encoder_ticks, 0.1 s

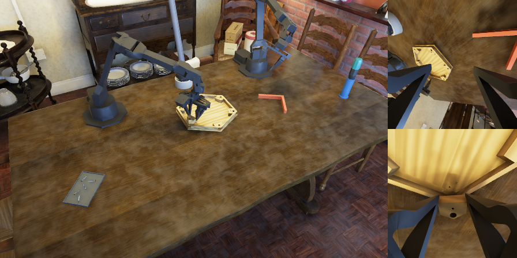R joints 52 26 85 -7 73 -59, 354 -129 819, 4 -13 -99, 92 39 -1, 40. L joints 13 -17 120 33 74 -40, 309 302 952, -3 -53 -85, 70 59 -39, 66. Camera 1238 -594 1619, -66 35 -66, 47 88 0
2643,2348,3016,1968,2881,1382,40,2200,1856,3411,2422,2887,1589,66

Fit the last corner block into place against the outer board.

2661,2357,3018,1968,2863,1378,30,2200,1856,3411,2422,2887,1589,66
